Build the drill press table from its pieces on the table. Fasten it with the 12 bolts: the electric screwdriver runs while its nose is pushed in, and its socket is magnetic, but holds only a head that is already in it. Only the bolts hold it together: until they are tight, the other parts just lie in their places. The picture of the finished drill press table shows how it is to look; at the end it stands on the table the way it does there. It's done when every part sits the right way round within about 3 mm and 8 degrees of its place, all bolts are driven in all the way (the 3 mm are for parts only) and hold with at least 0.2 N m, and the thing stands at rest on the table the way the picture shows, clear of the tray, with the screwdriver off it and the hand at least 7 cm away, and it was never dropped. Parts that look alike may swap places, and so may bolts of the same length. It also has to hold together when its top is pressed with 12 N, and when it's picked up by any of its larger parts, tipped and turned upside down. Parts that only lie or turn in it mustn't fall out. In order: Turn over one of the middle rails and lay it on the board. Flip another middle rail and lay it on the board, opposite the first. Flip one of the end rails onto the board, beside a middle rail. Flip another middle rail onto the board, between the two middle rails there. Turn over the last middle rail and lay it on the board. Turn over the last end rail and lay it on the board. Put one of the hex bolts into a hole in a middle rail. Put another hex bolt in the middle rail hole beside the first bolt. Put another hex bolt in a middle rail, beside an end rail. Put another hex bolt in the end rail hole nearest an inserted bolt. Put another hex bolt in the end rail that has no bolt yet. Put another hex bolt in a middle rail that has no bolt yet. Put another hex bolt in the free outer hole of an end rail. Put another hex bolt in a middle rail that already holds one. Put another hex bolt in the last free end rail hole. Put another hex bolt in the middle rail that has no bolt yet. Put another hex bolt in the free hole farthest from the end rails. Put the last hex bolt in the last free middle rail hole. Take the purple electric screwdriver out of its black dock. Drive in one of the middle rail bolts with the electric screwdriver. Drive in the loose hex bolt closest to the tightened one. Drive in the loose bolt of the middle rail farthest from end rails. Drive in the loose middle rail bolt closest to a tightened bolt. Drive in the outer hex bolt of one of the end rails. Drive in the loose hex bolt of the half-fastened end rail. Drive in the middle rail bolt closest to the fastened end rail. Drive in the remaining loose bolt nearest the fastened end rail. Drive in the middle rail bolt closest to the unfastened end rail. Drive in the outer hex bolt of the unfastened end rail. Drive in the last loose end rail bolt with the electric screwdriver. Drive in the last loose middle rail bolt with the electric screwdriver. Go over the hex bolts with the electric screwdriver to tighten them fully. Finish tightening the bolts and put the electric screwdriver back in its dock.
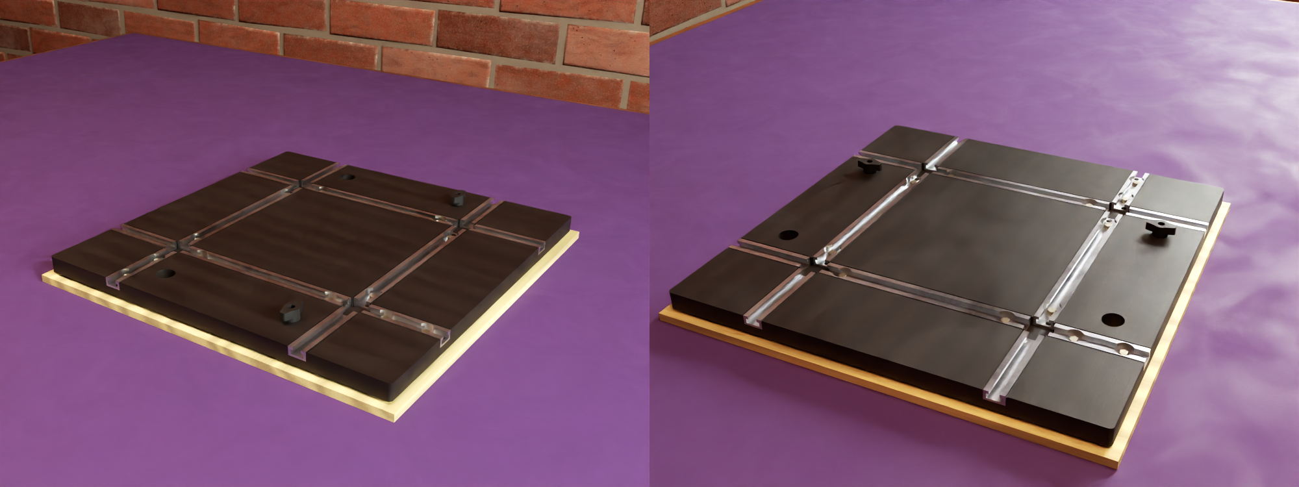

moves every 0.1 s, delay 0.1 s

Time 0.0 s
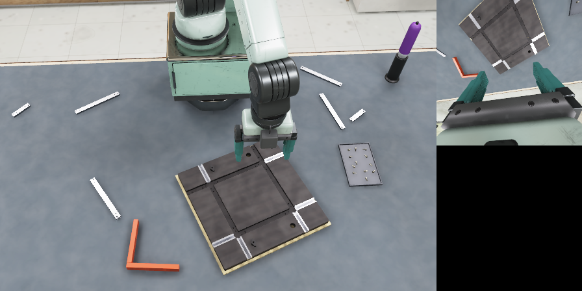C554 R522693389500600500600500505094e502594456

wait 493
R499500499500500500460
R497499498498499500460
R491498495497497500460
R482496489495496499460
R472494483493495499460
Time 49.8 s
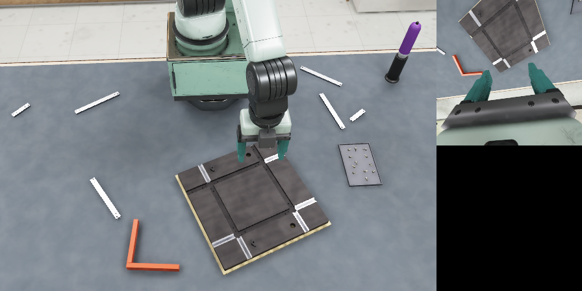C554 R521693387500600498600500507068e501593457

R463493478492494499472
R455492475491494499500
R452492477491494499500
R449492480492494499500
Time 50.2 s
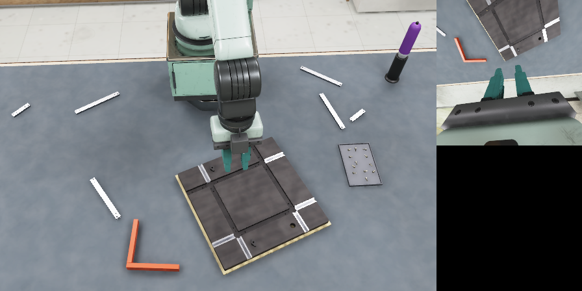C554 R502689377503599485599500517026e491592457

R449495483492494499500
R450498485492494498500
R449503489492494498500
R450507494492494498500
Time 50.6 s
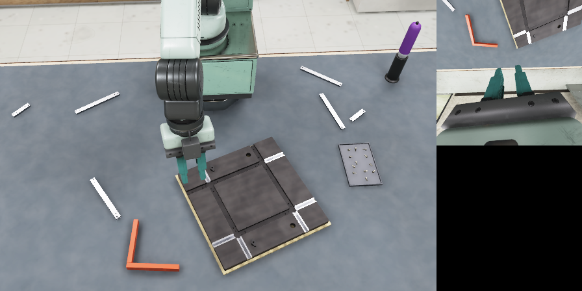C554 R480688370507596474597500526026e479592457

R448511500492494498500
R450514504493494498500
R452518509493494497500
R456522514493494497500
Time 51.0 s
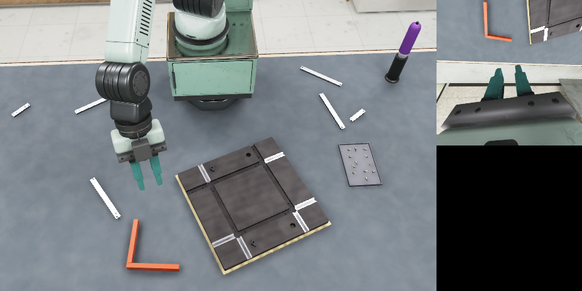C554 R458693370514592464594500535026e462595458

R459526518493495498500
R460530522493495498500
R463530525494495497500
R467529526494495497500
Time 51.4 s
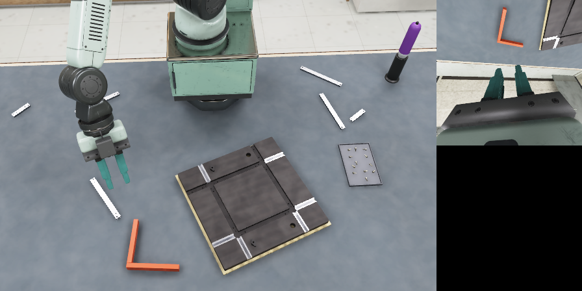C554 R440705379520587456591500542026e442601464

R467530529494495497500
R469529531494495497500
R472528533494495497500
R473529534494495497500
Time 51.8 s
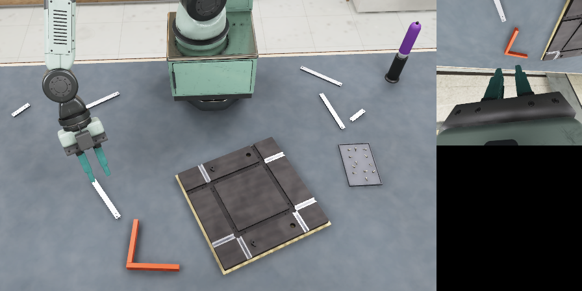C554 R426718392528582450587500549026e420612478

R474530533495495496500
R476533531495495496500
R479539528495495497500
R484542522495496497500
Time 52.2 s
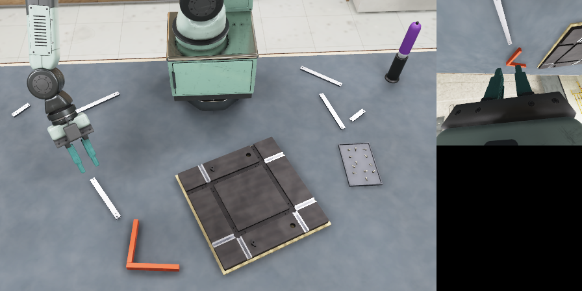C554 R415732406536576446583500555026e405629492

R488545517496497497500
R492543511497497498500
R496538506
R499529502499499499500
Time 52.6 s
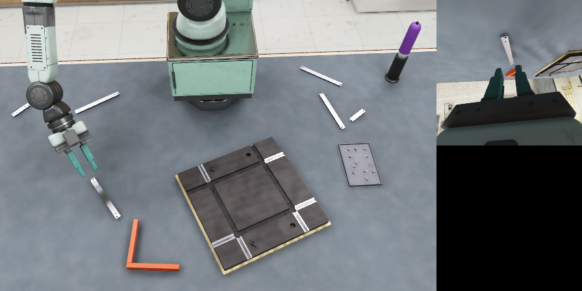C554 R410751412542571444580500560026e397648496

R500519500
R500512501
hold
R500501500
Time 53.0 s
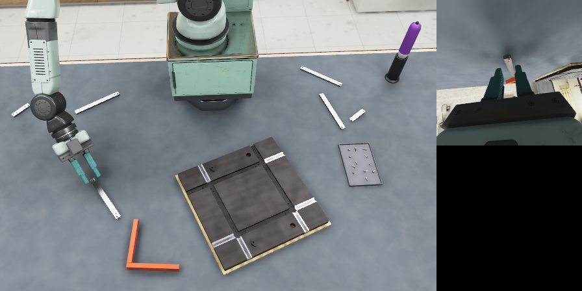C554 R410759413543570443580500560026e396654496

hold
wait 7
R500501500
R500502500
R501504500
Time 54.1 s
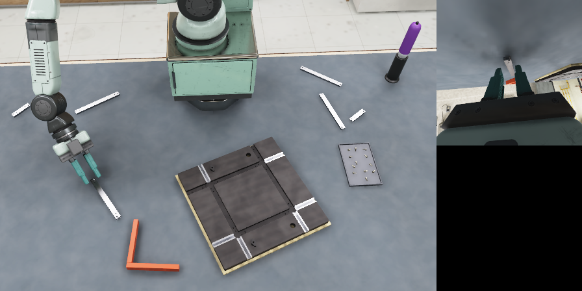C554 R410759413543570443580500560026e396654496

R501506500
R500507501
R499507501
R500505500
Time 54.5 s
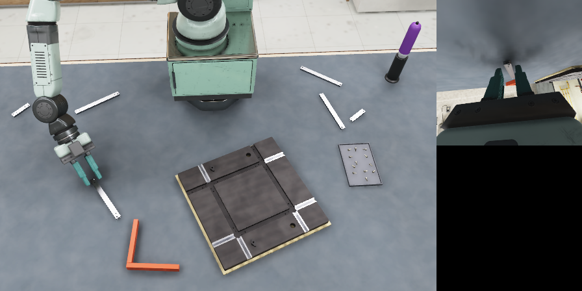C554 R410761413543570443580500560026e395657496

R500503500
Re501497496
hold
hold
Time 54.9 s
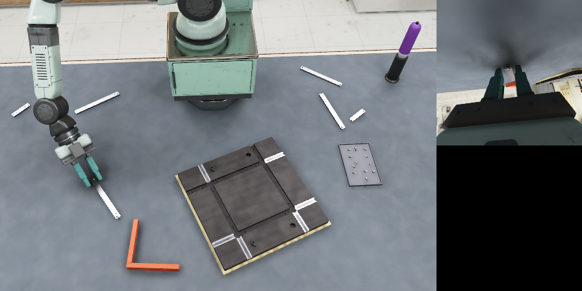C554 R410763413543570443580500560026e396657495

R501500500501500500497
hold
hold
R499501500500500500497
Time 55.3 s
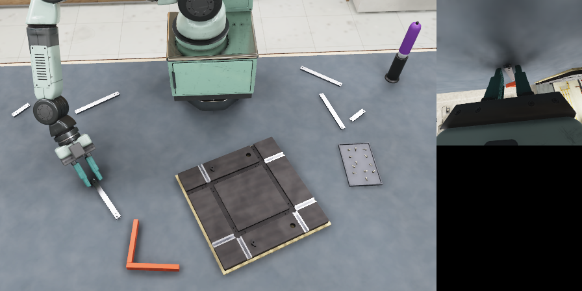C554 R411763413543571444580499560023e396656494

hold
R500500500500500500497
hold
R500500500500500500497
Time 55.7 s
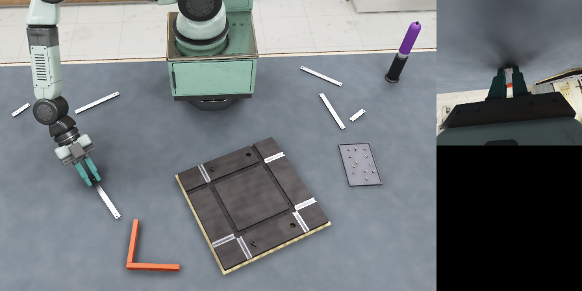C554 R410763413543571444580500560017e396656494

hold
R500500500500500500497
hold
R500500500500500500497
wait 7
R500498500500500501500
R500495501501500502500
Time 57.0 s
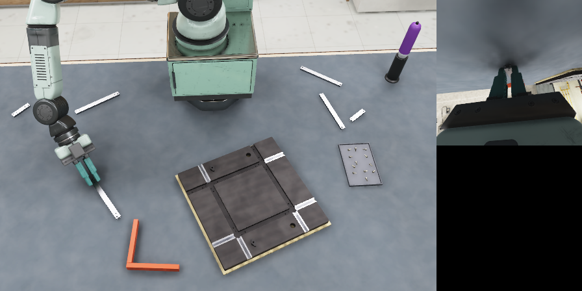C554 R410762413543571444580500560013e396656494

R500490500504501503500
R500485499506500504500
R501481499509500506500
R501478499511500508500
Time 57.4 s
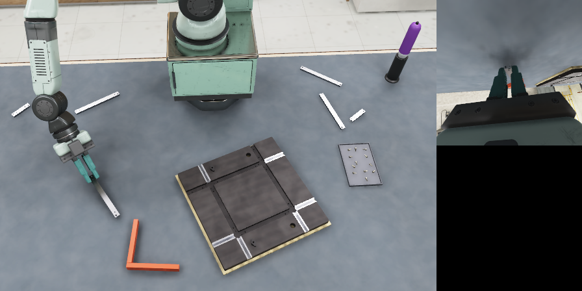C554 R411756413537579451580500560013e400644488

R501478498513500509500
R501478498514500511500
R502479498515499511500
R502481498515499511500
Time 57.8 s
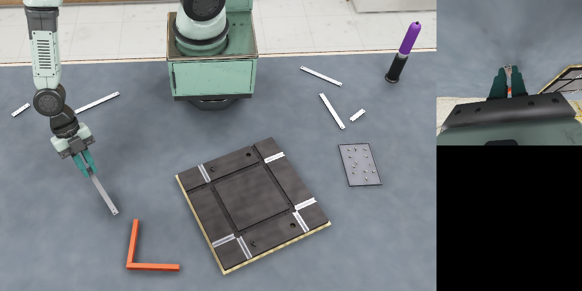C554 R411747412524592468580500560013e414624471

R502482498515500511500
R502482498515500512500
R501483498515500511500
R501483498515500511500
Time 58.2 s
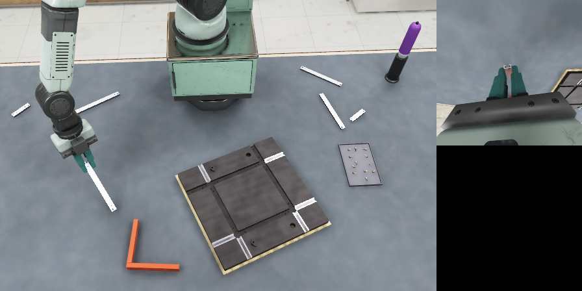C554 R412739411508599490580500560013e435613453

R501484499516500511500
R501485499516500511500
R501487498515500511500
R502489498515500512500
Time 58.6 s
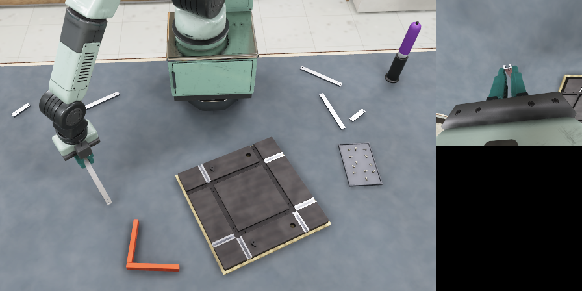C554 R412733411493599510580500560013e450611444

R502490498516500512500
R501491498516500512500
R501494499515500511500
R501495499515500511500
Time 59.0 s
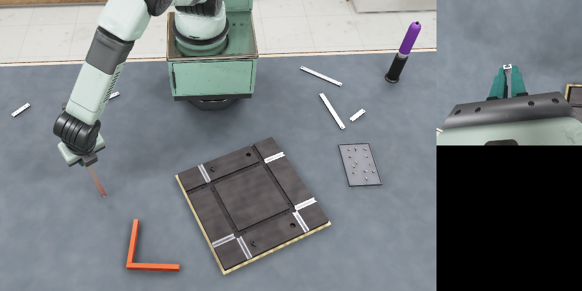C554 R413728410474590534580500560013e468618432

R501497498516500512500
R502499498515499511500
R502502498515499511500
R501504498515500511500
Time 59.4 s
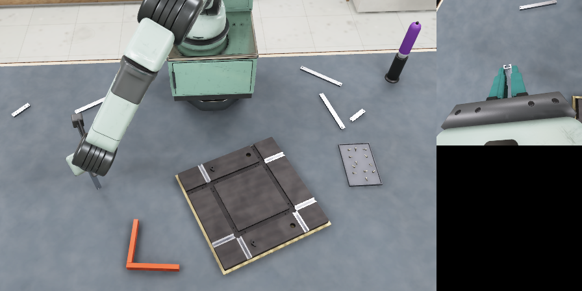C554 R413727409460574553580500560013e478629423

R502509498515500511500
R501513499515500511500
R505515494512500509500
R509514488508500506500
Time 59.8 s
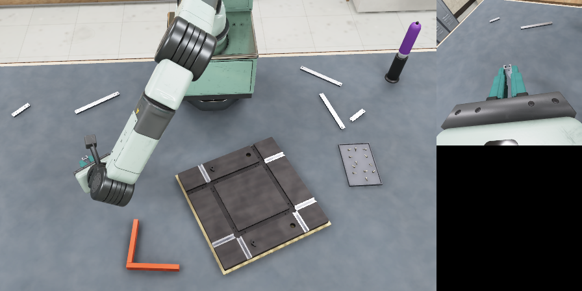C554 R415732408450555567580500560013e483647416

R514514481502500502500
R517517479496500497500
R517519478492500494500
R515520480490500492500
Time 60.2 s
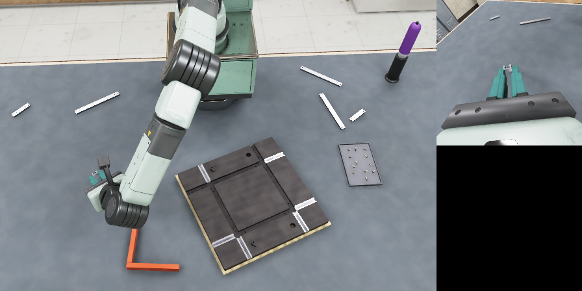C554 R421737400450555567580500560013e484654414

R513521482487500490500
R511521484486500489500
R510521486485500489500
R509520487484500489500
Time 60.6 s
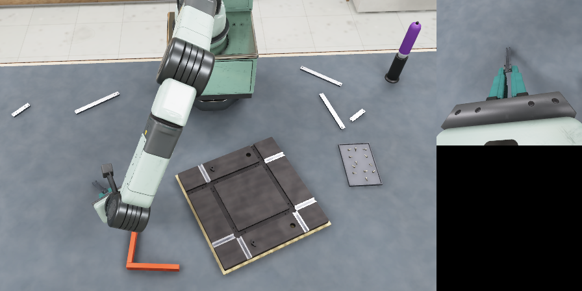C554 R427747391460575553580500560014e481651415

R508520489485500488500
R507520490484500488500
R506518492484500488500e485485506
R504516493484500488500
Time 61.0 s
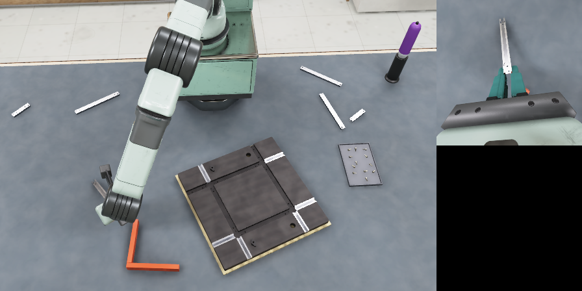C554 R430755387474590535580500560013e475645417

R503514495485500488500
R502511497485500489500
R502510498486500490500
R501508498488500491500
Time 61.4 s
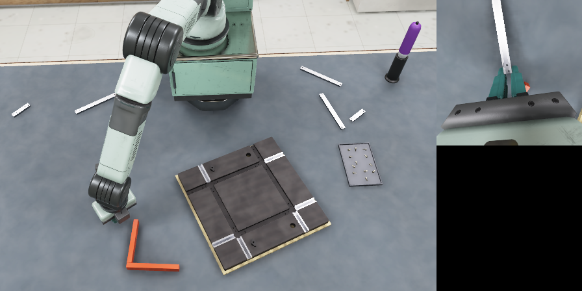C554 R431761385488598516580500560013e466641420

R501507499490500493500
R501505499492500494500
R501504500495500496500
R500502500497500497514
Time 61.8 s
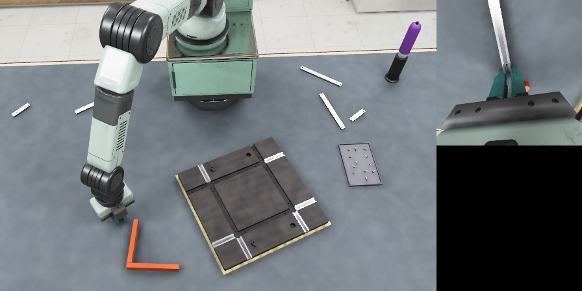C554 R432764385498600502580500560014e454638425

R500501500498500498500
hold
hold
hold
R499500502
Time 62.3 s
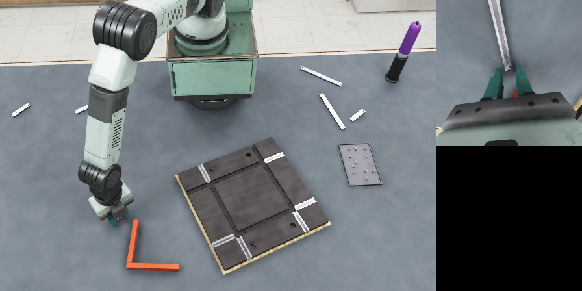C554 R432764385500600500580500560028e452638426

R496500506
R491500512
R487499517
R484498521
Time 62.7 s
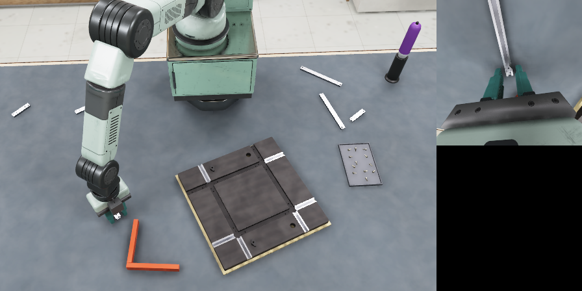C554 R428764389500600500580500560028e449636428

R483498523
R485498521
R486498518
R491498512
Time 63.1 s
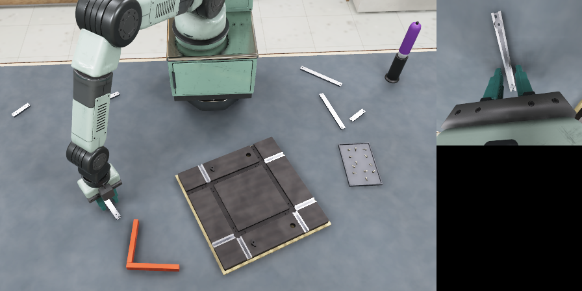C554 R421763399500600500580500560028e443633432

R494499507
R497500504
R499500502
hold
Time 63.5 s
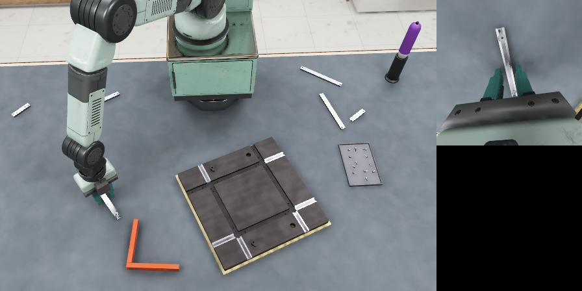C554 R420763401500600500580500560028e442632433

hold
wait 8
R500500500500500500503
R500501500
R499502501500500500495
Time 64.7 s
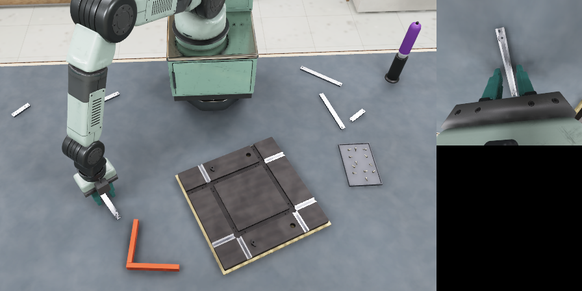C554 R420763401500600500580500560031e442633433

R499504501
R500504501
R500503501500500500506
R499502500
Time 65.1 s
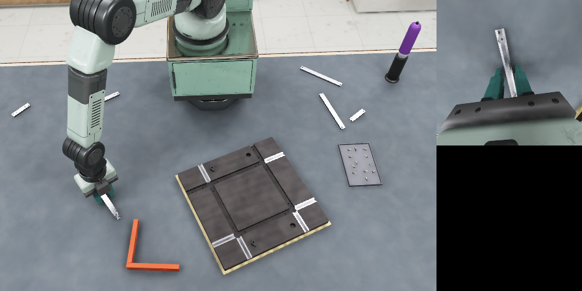C554 R419764401500600500580500560026e441634433

hold
R500500500
R500500500500500500474
hold
